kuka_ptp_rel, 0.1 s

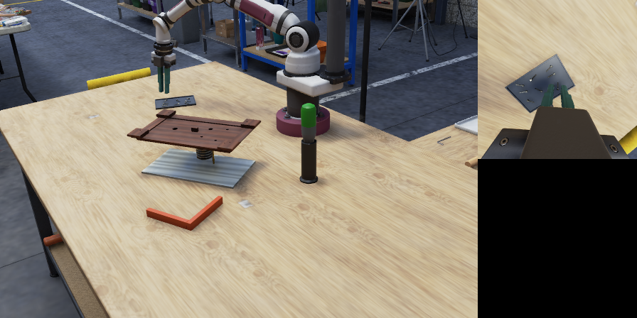R joints 64 60 61 -14 62 -113, 252 -498 55, 8 -8 -99, 51 -85 11, 14. Camera 958 1205 667, -45 -77 -45, -84 53 -6

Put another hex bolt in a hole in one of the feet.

PTP_REL {A1 0.60, A2 0.77, A3 0.25, A4 0.98, A5 -1.67, A6 -1.50}
